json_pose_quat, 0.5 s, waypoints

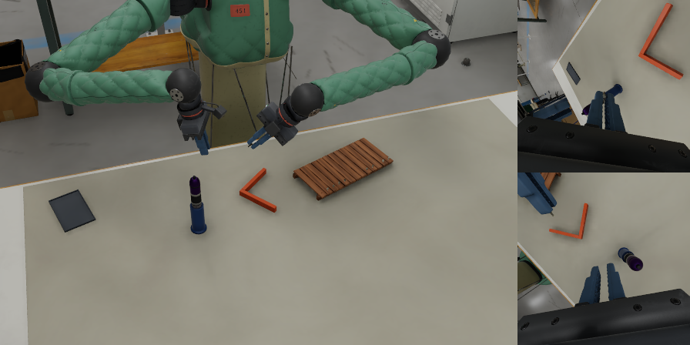R 715 -307 259, 7 19 -98, 90 -44 -2, 13. L 710 -165 241, -23 -64 -73, 60 50 -63, 6. Base. Camera 1988 -551 1357, -70 22 -68, 29 96 1
{"right": {"position": [0.715, -0.307, 0.259], "rotation": [0.062, -0.844, -0.526, -0.082], "gripper": 0.013}, "left": {"position": [0.710, -0.165, 0.241], "rotation": [0.012, 0.340, 0.866, -0.366], "gripper": 0.006}, "base": [0.000, 0.000, 0.000]}

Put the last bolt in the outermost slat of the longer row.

{"right": {"position": [0.763, -0.355, 0.234], "rotation": [-0.001, -0.869, -0.495, -0.001], "gripper": 0.056}, "left": {"position": [0.735, -0.056, 0.170], "rotation": [-0.043, 0.119, 0.975, -0.182], "gripper": 0.000}, "base": [0.000, 0.000, -0.001]}
